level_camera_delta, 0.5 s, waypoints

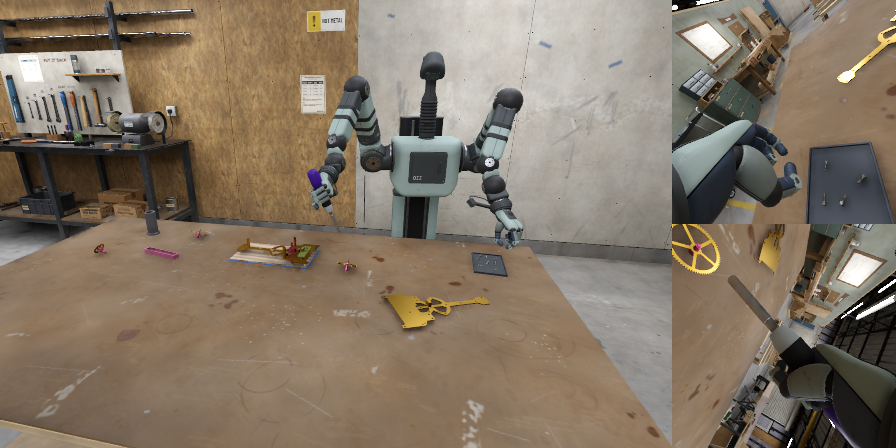R -83 315 1038, -75 49 -45, 49 -4 -87, 0, tips 30 54 86, 17 30 59, 4 30 59, -8 26 55. L 515 452 1026, -8 99 -10, -39 6 92, 5, tips 14 -27 91, 15 -53 92, 6 -37 62, -8 -34 55. Base. Camera 526, 0 34 94, 100 0 0

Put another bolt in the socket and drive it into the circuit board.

R603506450487450462500t499502499i501507487m501506487r499511488 L493514499495471506501t500500500i500500500m500500500r500500500 B500500500
